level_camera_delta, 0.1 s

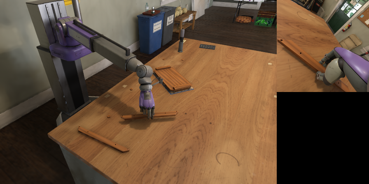R 47 657 717, 0 100 1, 10 1 -100, 21, tips 15 27 121, 24 64 123, 6 62 122, -8 28 67, -16 30 59. Base. Camera 698, -1 58 82, 100 2 0

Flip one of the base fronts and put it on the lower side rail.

R461483510500507501485t501507498i499497499m500496499r500500498l500500499 B500500500
